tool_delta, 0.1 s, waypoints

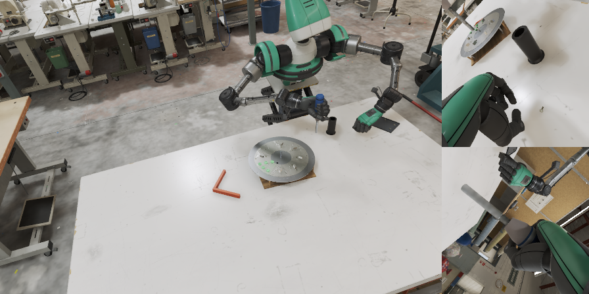R 359 821 1064, 42 8 -90, 89 13 43, 0, tips 35 64 103, 20 37 69, 5 36 69, -9 32 64, -22 30 62. L 581 1027 1194, 0 100 1, 97 0 22, 2, tips 18 -35 106, 18 -60 108, 7 -44 74, -10 -40 66, -21 -39 60. Base. Camera 1064, -8 66 75, 99 13 0

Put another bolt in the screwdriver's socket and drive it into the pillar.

R500500500500501499500t499502499i501506487m500507489r499510490l500509486 L518514519500500442499t499501500i500500501m500500499r500500500l500500499 B499500500
